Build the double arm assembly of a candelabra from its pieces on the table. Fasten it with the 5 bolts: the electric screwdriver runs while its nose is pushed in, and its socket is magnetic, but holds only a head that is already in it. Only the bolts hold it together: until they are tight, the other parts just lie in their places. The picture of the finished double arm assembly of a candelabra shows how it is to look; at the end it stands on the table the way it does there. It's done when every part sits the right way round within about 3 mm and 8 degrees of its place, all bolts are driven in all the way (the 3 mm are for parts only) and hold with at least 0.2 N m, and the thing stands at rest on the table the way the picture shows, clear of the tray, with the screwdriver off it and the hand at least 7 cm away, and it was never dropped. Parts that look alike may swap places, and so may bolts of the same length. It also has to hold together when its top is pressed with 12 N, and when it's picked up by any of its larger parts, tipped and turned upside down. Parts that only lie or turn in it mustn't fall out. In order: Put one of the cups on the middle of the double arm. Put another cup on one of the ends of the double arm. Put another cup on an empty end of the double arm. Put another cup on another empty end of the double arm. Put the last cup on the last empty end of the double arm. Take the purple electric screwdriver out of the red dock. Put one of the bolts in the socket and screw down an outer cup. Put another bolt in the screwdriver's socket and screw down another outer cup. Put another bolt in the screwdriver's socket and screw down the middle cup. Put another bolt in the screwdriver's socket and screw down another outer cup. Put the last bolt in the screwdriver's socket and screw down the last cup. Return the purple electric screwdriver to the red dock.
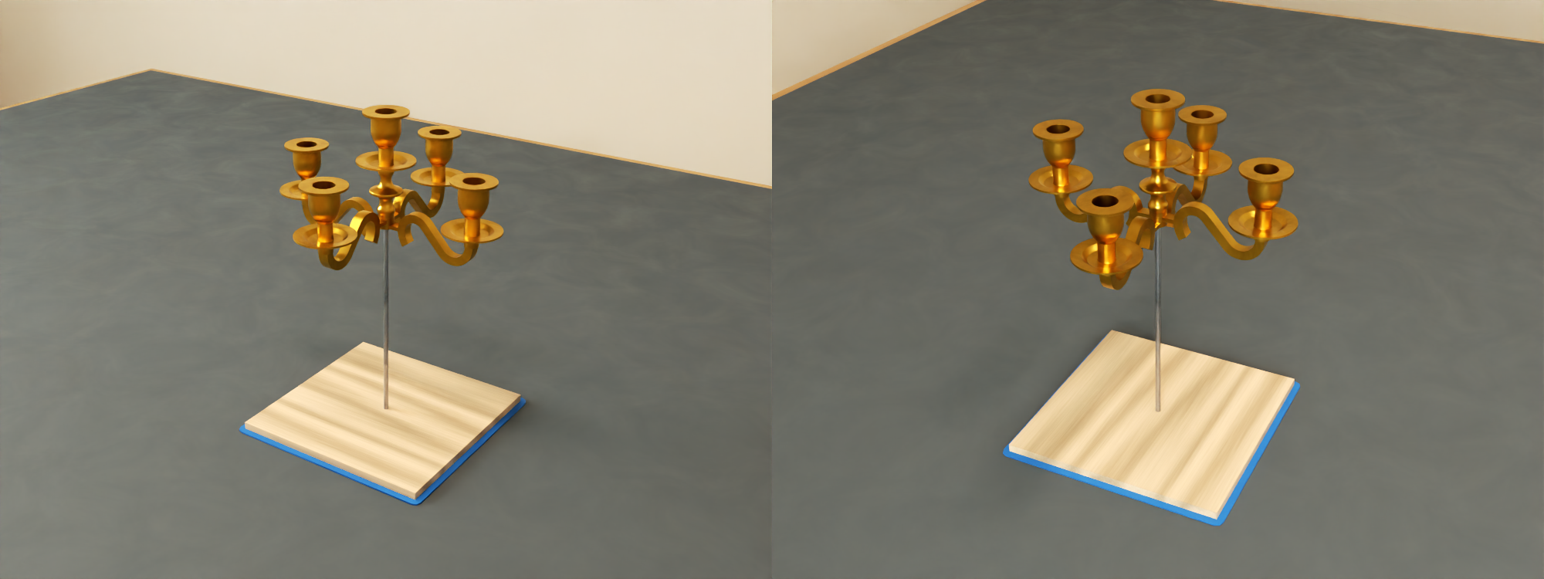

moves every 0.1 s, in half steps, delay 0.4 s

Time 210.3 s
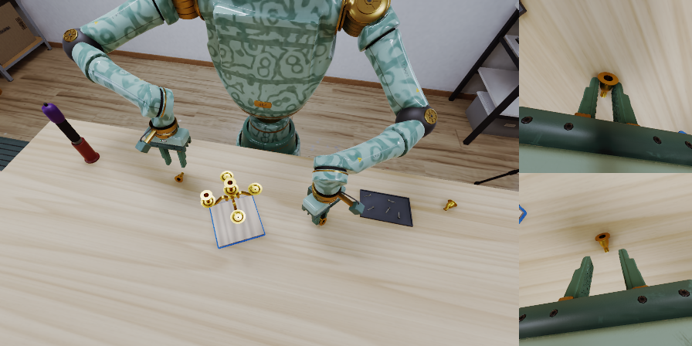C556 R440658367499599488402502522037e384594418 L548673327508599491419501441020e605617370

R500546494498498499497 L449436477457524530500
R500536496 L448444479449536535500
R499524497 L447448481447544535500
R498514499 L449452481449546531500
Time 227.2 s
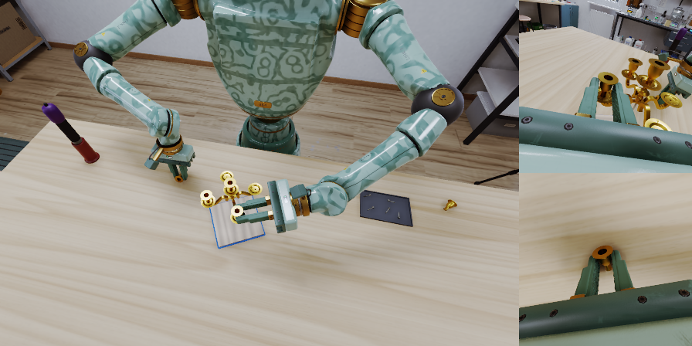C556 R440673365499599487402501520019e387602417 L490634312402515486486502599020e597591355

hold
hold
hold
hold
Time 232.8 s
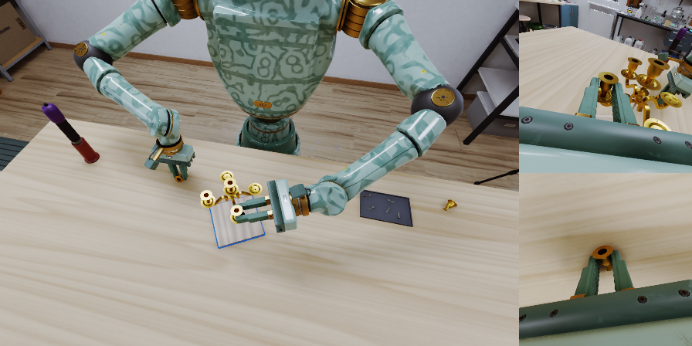C556 R440673365499599487402501520019e387602417 L489634313402515486486502599019e597592355

L500498500
hold
hold
hold
hold
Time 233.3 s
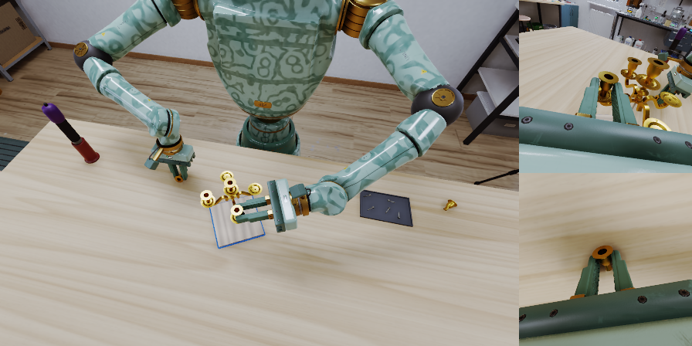C556 R440673365499599487402501520019e387602417 L490634313402515486486502599019e597592355

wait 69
L500498500500500500517
hold
hold
L499500502
L501500503
R502486501 L514496503
R504468502 L531492504
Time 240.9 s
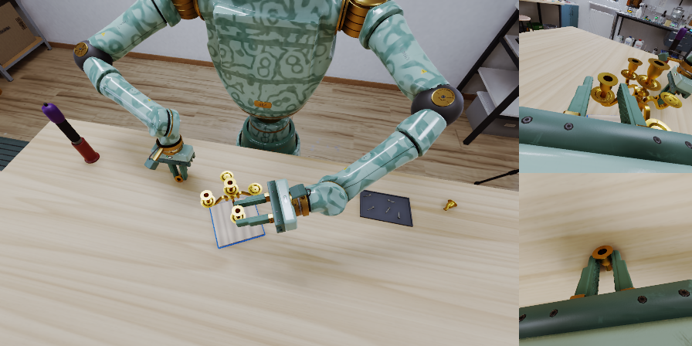C556 R440673365499599487402501520019e387602417 L490634313402515486486502599036e597592355

R517442494495482487500 L558490506502498501500
R537422485487462469500 L584492511504494500504
R550418477480450455500 L599500510517482496500
R556424473473446450500 L605508508531468493500e587480553
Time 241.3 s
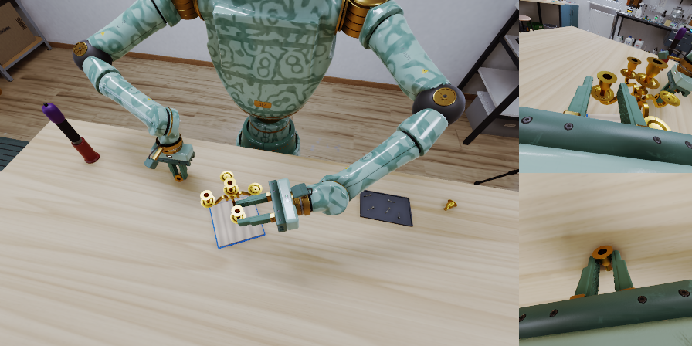C556 R441671365499599487402501520019e387601417 L491633313402515486486502599036e598592355

R554430473466448451500 L609514508545458495500
R552436474459456453500 L614516508555454499500
R552440474451464456500 L617516505563450500500
R553444472442472461500 L616516502568448502500
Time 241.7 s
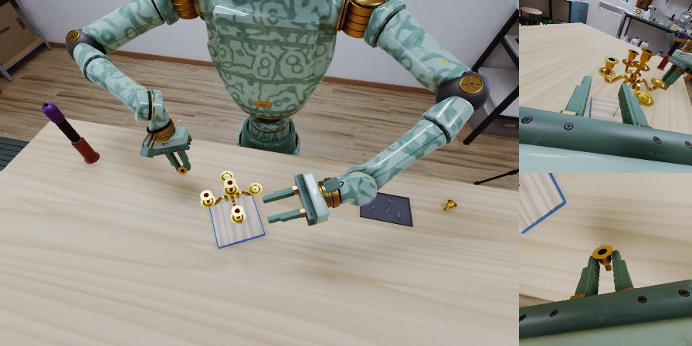C556 R449656362527594481404525490019e383597422 L510633315404518477476494597040e612589362

R556446469435482469500 L610520502568446504500
R559448466428490475500 L604522504566444503500
R568452461421496481500 L599524510561442503500e538496565
R572456456417500486500 L601524513558440502500
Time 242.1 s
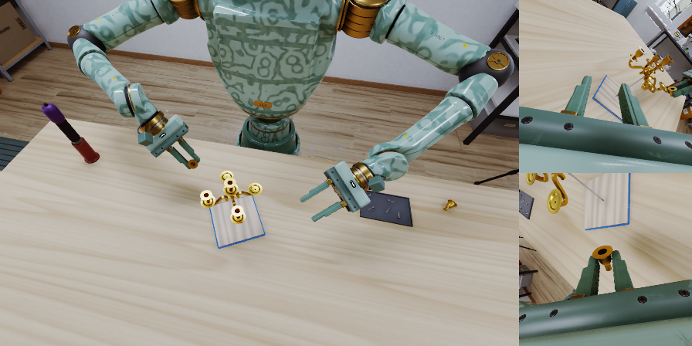C556 R460642357562572468424543451019e381598429 L534636316417534456445457572040e630585377

R566470460432502492500 L603522512554440500500
R554490464452504496500 L606518511552438500500
R532502474475504498500 L602518514549440501500
R517506485490502498500 L602520516549438501500
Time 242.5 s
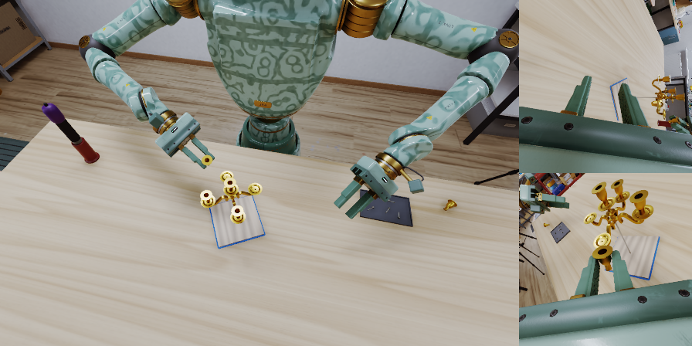C556 R473633349574537444434522428019e383605433 L557642318436555446428433517040e639581391

L599518517546436499500
L600516519546434497500
L603512518545432497500
L606512520543428496500
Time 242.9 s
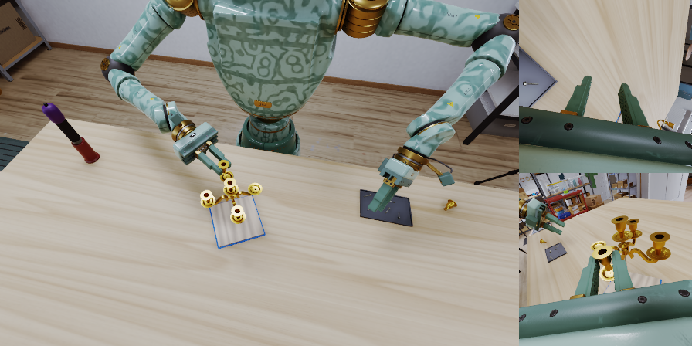C556 R483631342574517435434501425019e393621430 L582647322463577449437438453040e644577402

L608516520542420491500
L613522520543414490500
L615522519539416488500
L615518519534424490500
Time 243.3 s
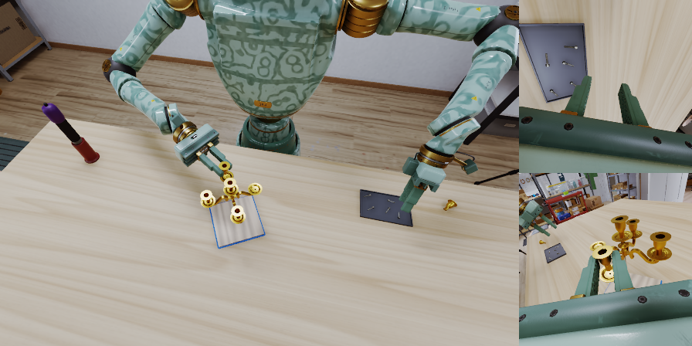C556 R483631342574516435434502425019e393621430 L601650327484591461466458416040e645575406

L610516521529436492500
L601516522524448495500
L577518518517466496500
L547518511510482497500
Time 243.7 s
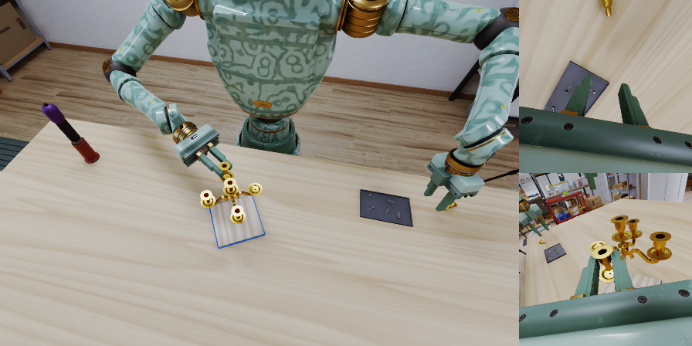C556 R483631342574516435433502425019e393621430 L625654332505599488522487403040e645576404

L523512503
hold
hold
hold
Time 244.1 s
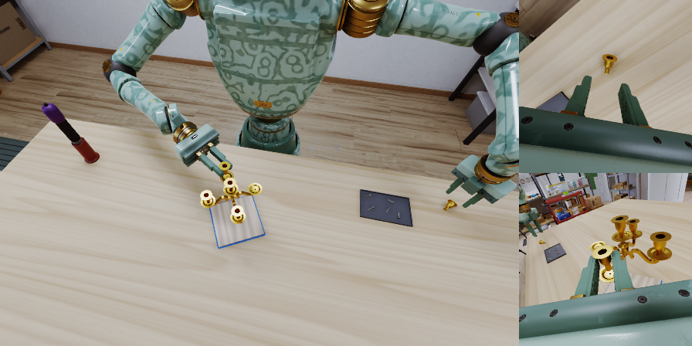C556 R483631342574516435433502425019e393621430 L643657337509599506552500415040e644577401

L500500500
hold
hold
hold
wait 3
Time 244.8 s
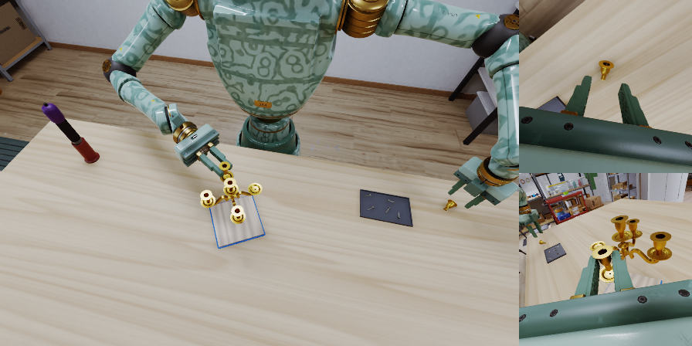C556 R483631342574516435433502425019e393621430 L645658337510599507553500415040e644578400

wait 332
R502500501
R503502499501500498500
R503506499503500497500
R501508498504500495500
R501508498504500495500
R502508501502500494500
R502506501
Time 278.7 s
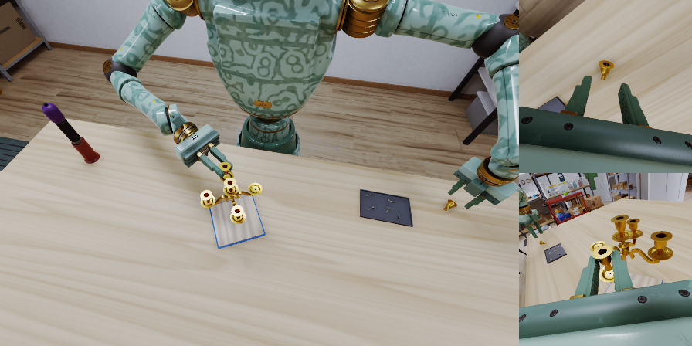C556 R484632342574516435434503425019e393621430 L645658337510599507553500415040e644578400

R500506500
hold
R499502502
R499502502
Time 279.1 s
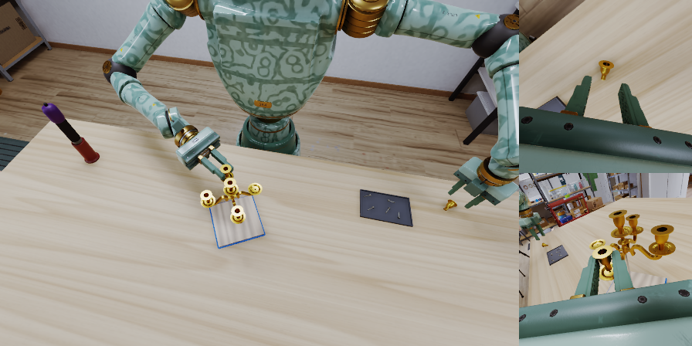C556 R484634342575515435434507425019e394621429 L645658337510599507553500415040e644578400

hold
R500502500
hold
R500502500
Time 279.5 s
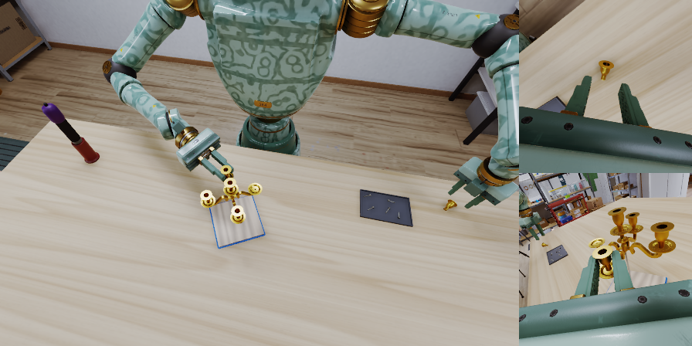C556 R484635342575515435434507425019e394621429 L645658337510599507553500415040e644578400

R500498500
hold
hold
hold
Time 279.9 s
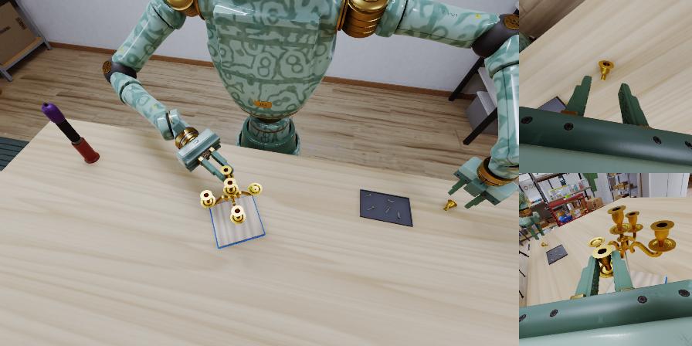C556 R484635341575515435434507425019e394621429 L645658337510599507553500415040e644578400

hold
R499500502
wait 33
L500500500500500500497
R499496502 L499504502500500500496
R501494503 L501512503500498500508
R499496502 L503526503500498500497
R497498501 L505538504500496500500
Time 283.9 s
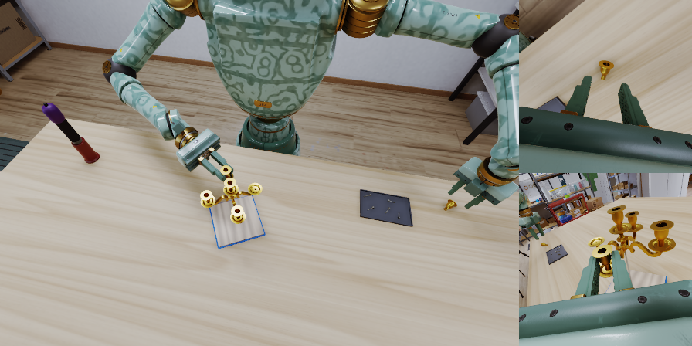C556 R484635341575515435434507425018e393621429 L645658337510599507553500415040e644578400

R497498501 L505544504500494500497
L504546506
L504536506498498499497
L503524503
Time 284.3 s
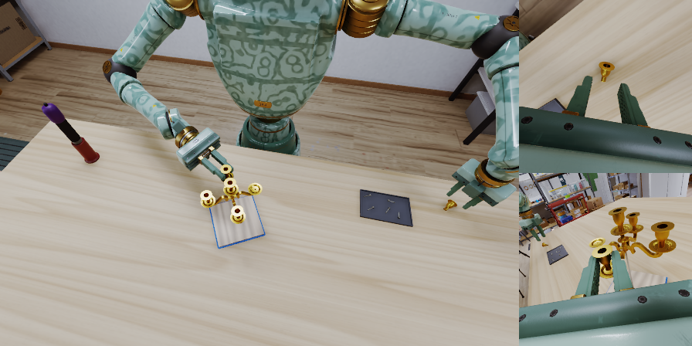C556 R484634342575515435434507425018e393621430 L645662337510599507554501416033e643578399

L502514501
L500508500
hold
hold
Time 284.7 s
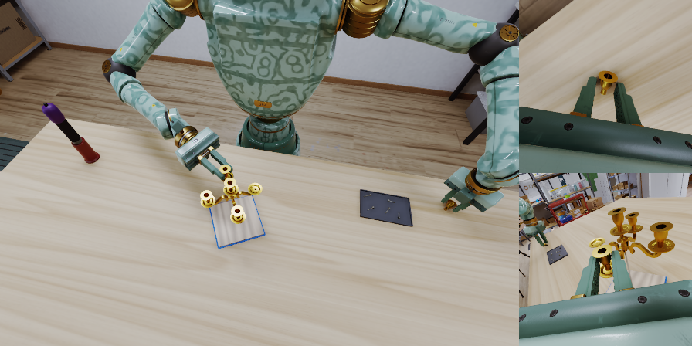C556 R483634342575515435434507425018e393621430 L646671338509599507556500417027e642581397

L499498502500500500497
L500498500500500500508
L500500500500500500497
hold
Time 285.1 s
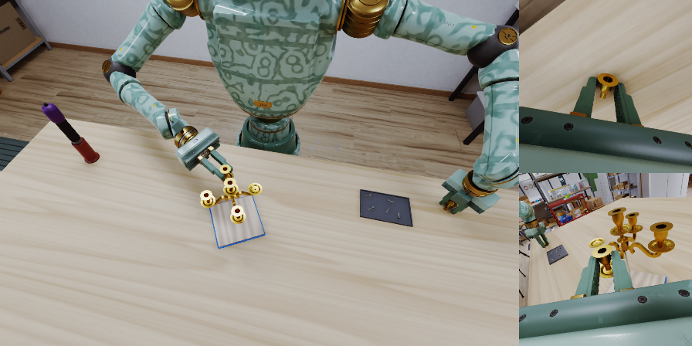C556 R483634342575515435434507425018e393621430 L647673338510599507556500417027e642582396

L499498502500500500497
hold
L502498501500500500497
hold
